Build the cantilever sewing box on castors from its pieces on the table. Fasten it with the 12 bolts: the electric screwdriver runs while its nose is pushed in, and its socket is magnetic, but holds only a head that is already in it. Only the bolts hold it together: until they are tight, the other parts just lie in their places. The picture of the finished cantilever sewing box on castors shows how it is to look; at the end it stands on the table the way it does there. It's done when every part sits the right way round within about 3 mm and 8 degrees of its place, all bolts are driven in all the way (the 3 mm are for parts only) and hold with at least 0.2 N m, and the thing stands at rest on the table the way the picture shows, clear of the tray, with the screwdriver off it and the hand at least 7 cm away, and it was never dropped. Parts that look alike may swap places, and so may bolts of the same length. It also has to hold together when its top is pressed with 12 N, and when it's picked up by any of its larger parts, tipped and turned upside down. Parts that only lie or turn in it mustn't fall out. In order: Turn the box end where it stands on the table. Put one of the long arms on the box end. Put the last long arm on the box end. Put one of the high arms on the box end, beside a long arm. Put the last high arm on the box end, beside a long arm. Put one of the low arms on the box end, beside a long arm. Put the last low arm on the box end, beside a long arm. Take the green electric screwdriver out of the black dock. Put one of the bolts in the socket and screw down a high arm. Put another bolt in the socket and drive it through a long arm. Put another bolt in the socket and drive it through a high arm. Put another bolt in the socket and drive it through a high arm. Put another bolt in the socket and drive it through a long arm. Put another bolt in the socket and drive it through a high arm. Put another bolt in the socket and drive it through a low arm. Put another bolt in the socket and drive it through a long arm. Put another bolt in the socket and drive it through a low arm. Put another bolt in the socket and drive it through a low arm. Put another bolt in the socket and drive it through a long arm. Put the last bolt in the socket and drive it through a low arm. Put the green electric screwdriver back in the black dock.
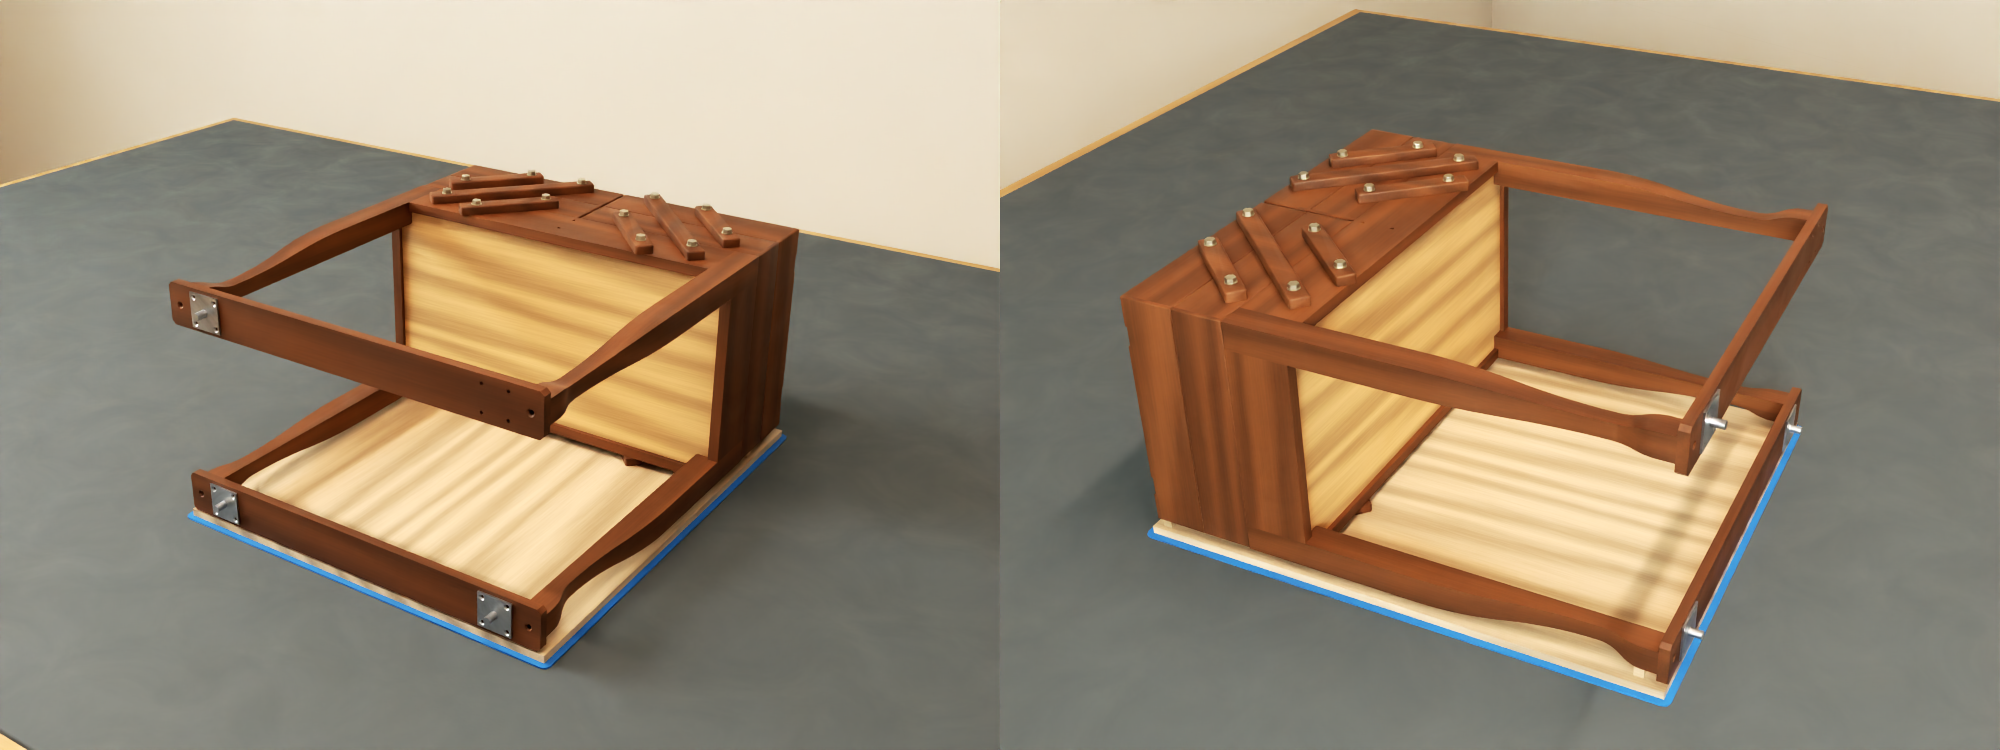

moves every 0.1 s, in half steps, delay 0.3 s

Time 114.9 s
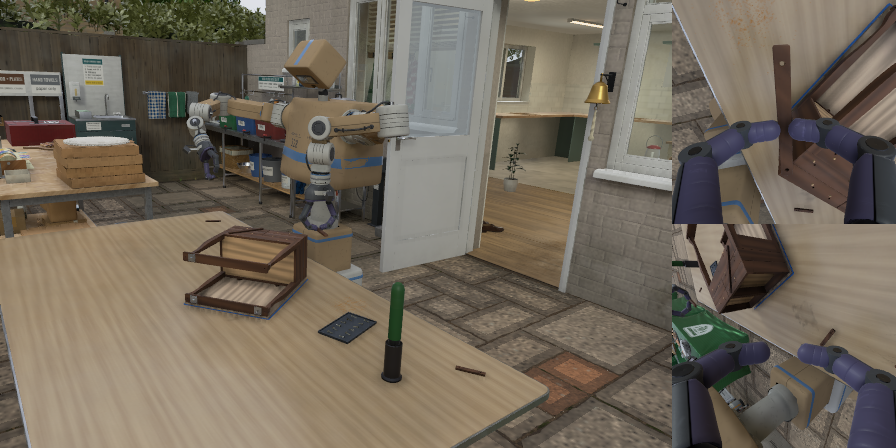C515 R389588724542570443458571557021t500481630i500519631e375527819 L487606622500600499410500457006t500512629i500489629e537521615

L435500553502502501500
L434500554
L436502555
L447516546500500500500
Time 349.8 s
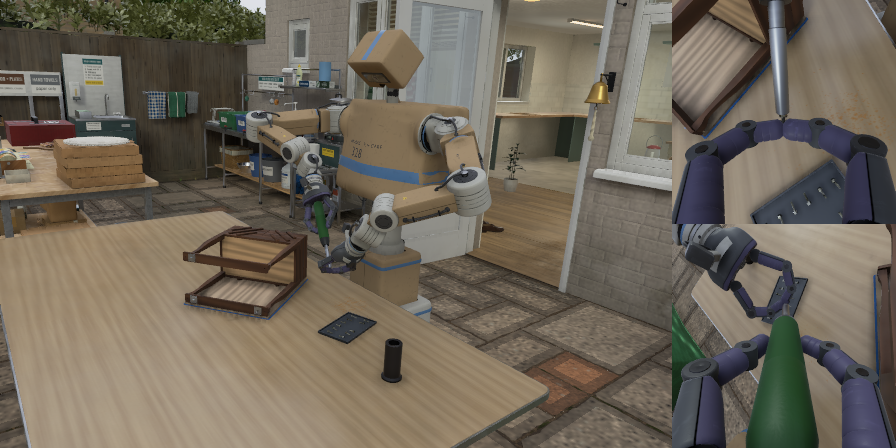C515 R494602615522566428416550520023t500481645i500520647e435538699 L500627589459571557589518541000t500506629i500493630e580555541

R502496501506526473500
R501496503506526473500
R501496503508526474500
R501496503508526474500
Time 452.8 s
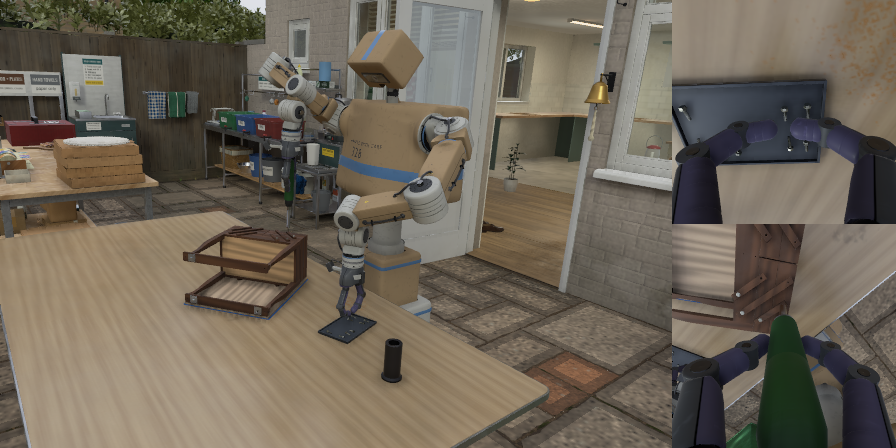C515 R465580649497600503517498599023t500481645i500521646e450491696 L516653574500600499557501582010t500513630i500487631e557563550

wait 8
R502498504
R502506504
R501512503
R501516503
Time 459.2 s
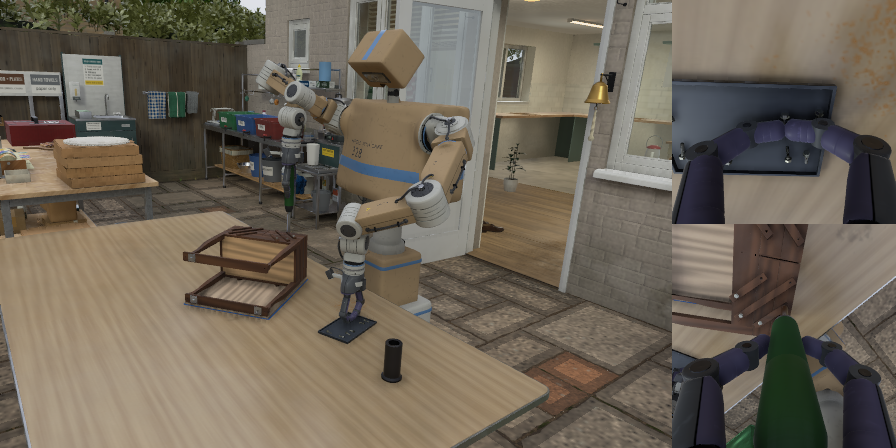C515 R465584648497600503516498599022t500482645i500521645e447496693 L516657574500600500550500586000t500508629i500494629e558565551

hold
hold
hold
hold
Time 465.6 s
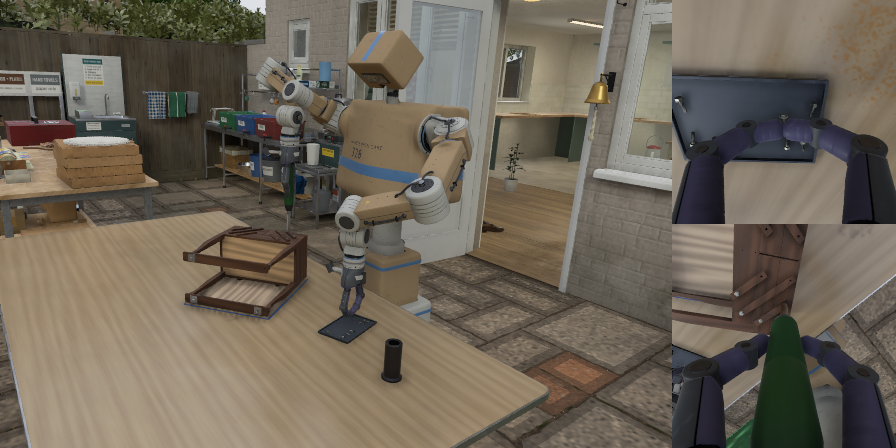C515 R465584649499600501517499599023t500481645i500520646e447494696 L516653574500600500550500586000t500507629i500493630e558563550

hold
hold
hold
hold
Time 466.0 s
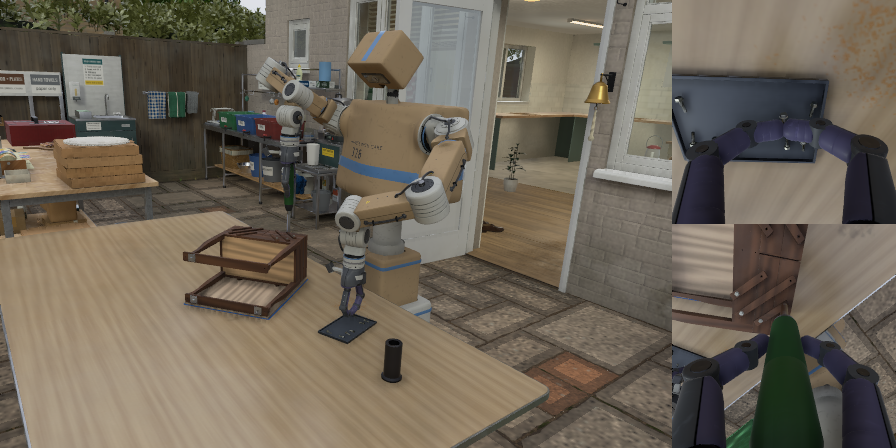C515 R465584649499600501516499599023t500481645i500520646e447494696 L516653574500600500550500586000t500507629i500493630e558563550

hold
hold
hold
hold
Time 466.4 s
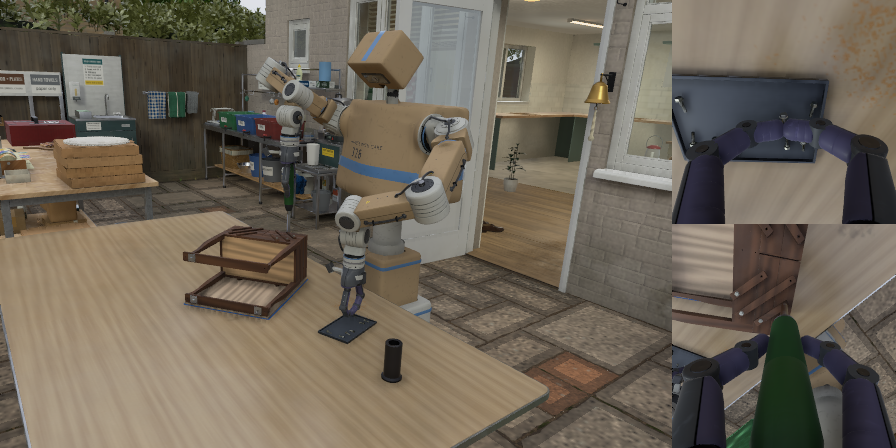C515 R465584649499600501516499599023t500481645i500520646e447494696 L516653574500600500550500586000t500507629i500493630e558563550

hold
R502496504 L501490503e501504503
R502492504 L499484502i500517486e505510503
R501490503 L501480503501502503500
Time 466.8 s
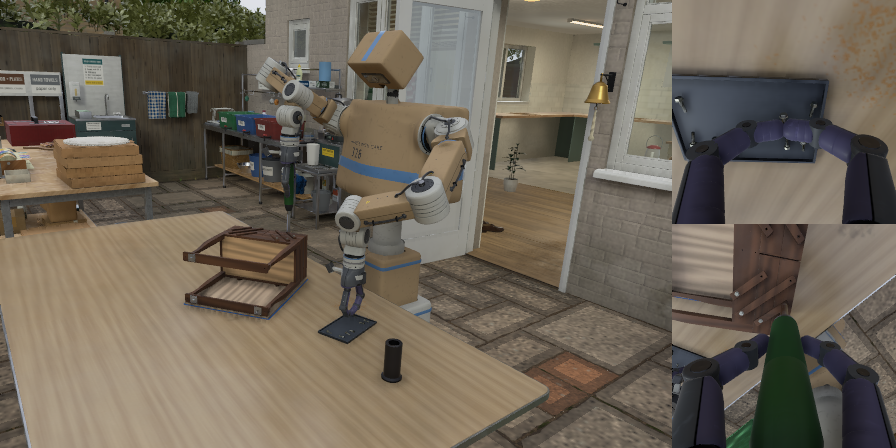C515 R465584649499600501516499599023t500481645i500520646e447494696 L516653574500600500550500586000t500507629i500493630e558563550

R501486503500498500500 L501478503504506505500
R502484504 L501478503508508505500e514482485
R502484504 L499482502510510507500
R502486504 L495484504511512509500
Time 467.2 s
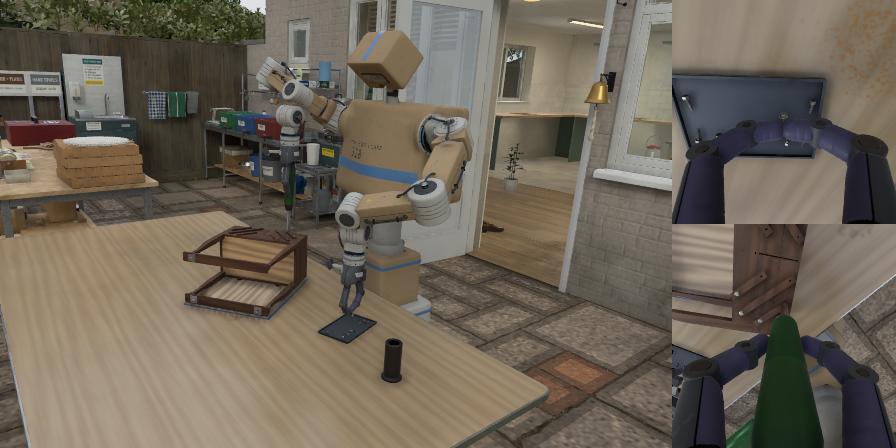C515 R465583649499600501516499599023t500481645i500520646e448494696 L516650574498600501552500585000t500507629i500493630e560563549

R501486503 L496486507512514510500
R503480502497496501500 L492486509512514510500
R506472502494494501500 L492484509511514512500
R513476499492488504500 L490484508511514512500
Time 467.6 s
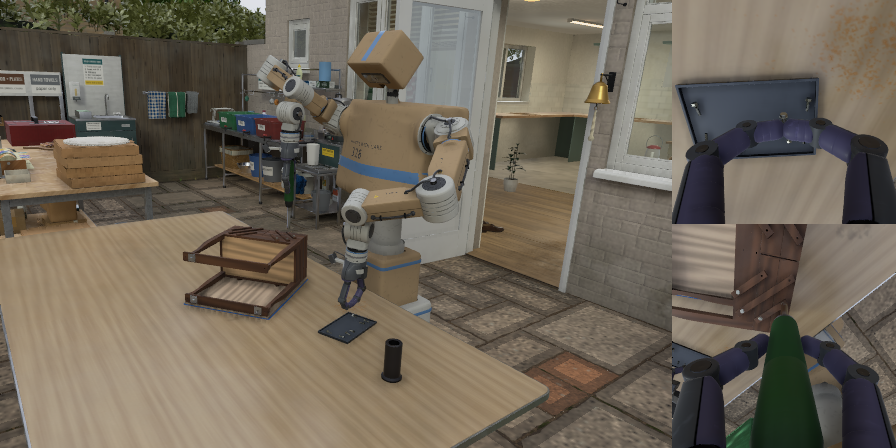C515 R465580649499600501516499599023t500481645i500520646e448493697 L515647575493599509559497581000t500507629i500494630e565561546

R518488498491484506500 L490484508511512512500
R524494492487478506500 L488484507511512512500
R529496488484476506500 L490486508511514512500
R535498487483472508500 L490486508511514512500
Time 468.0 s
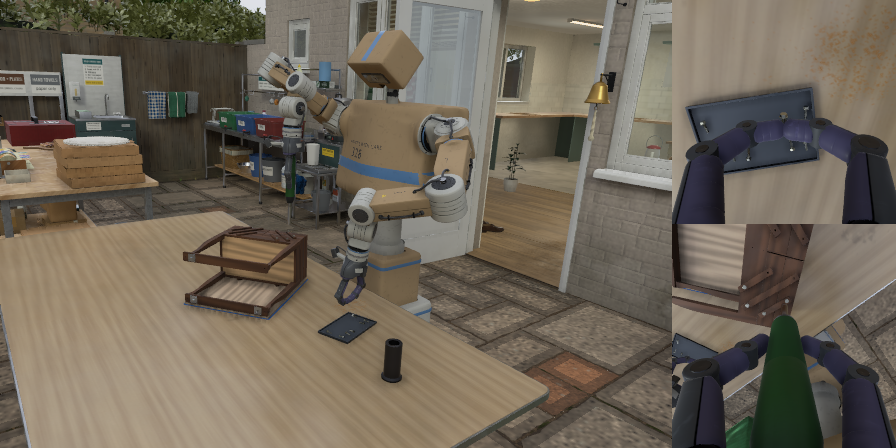C515 R467577648497600496508504600023t500481645i500520646e449490699 L512644576486597518567496574000t500507629i500494630e569560545

R538500486482468510500e508492496 L491484506510512514500
R535500487480468508500 L492484509510512514500
R532502488480468508500 L492486509508512513500
R529504488480468508500 L489488510508512513500
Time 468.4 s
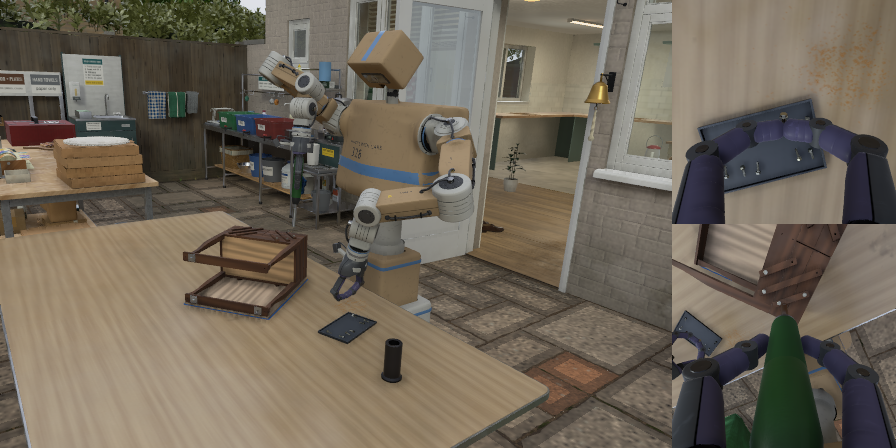C515 R474577644493598483487516598023t500481645i500520646e450489698 L510641578480594527574496567000t500507629i500494630e573559544

R529508488480468508500 L489486510510512514500
R525512488482468510500 L489486510510512514500
R523516487482468510500 L490486508509512515500
R520518487480468508500 L490486508509512515500
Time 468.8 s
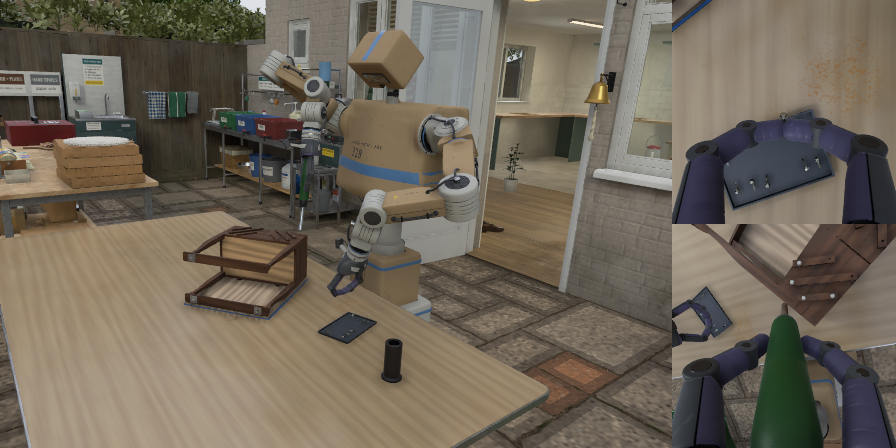C515 R480579641493594468464527589023t500481645i500520646e450489697 L508639579474590535580499560000t500507629i500494630e576559543

R519520486480468508500 L492486509509512515500
R517522485480470508500 L492486509509512515500
R517522485480468508500 L490486508509510515500
R519524482479468510500e477550492 L492486509509510515500
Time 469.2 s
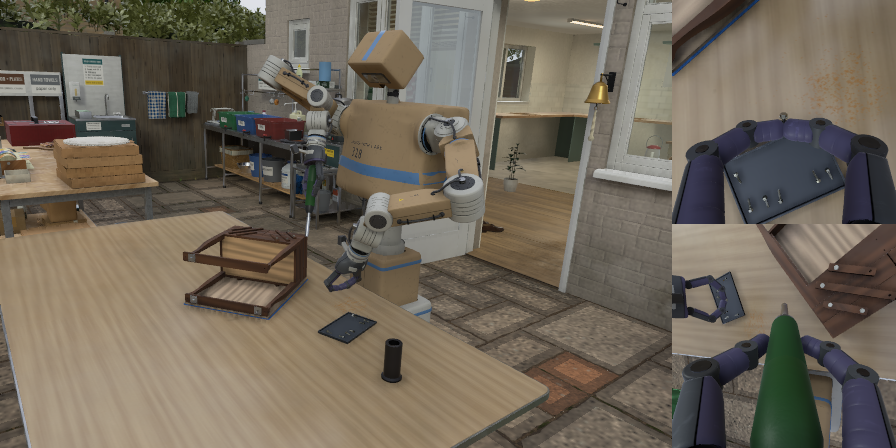C515 R484583637495589454443535574023t500481645i500520646e448495694 L505636581468584544585504553000t500507629i500494630e578559543

R519526479479468510500 L492486509506510516500i500518486
R520526473480468508500 L491486506506510516500
R521528468480468508500 L490486508507510514500
R521528464480468508500 L492488509507508512500
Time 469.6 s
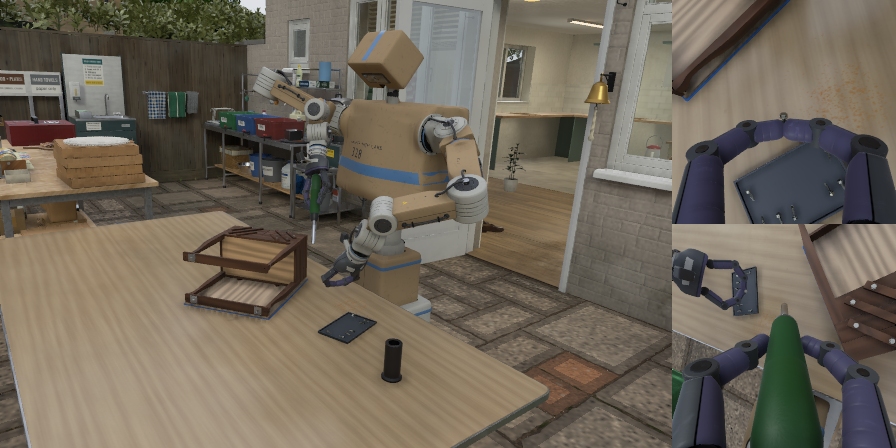C515 R488588632501582443428540556023t500481645i500520646e445502692 L503634582464578550587510548000t500507629i500494630e580560543

R522530462482468510500 L493488510505506510500
R519530460483474508500 L495486511503504507500
R516532460487482506500 L495484516502502504500
R511528469492490502500 L495486516
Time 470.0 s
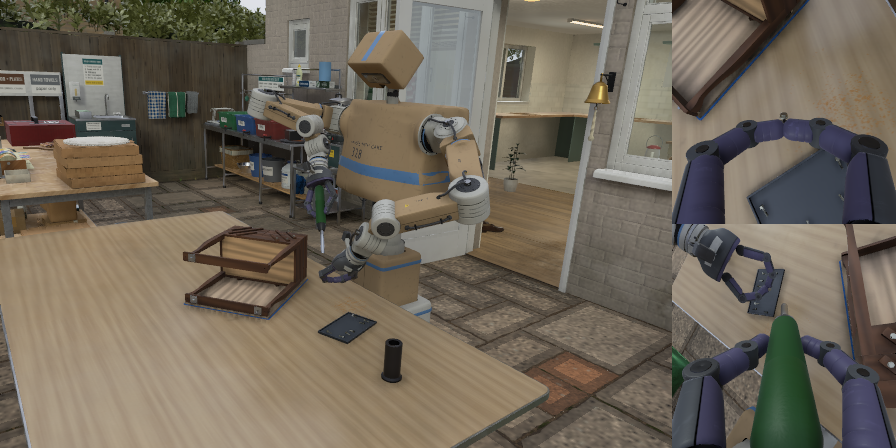C515 R493595623511573433413540529023t500481645i500520646e438523693 L501632584459572556589517542000t500507629i500494630e581560543

R507520478 L498488513
R503510488498498499500 L499492509
hold
hold
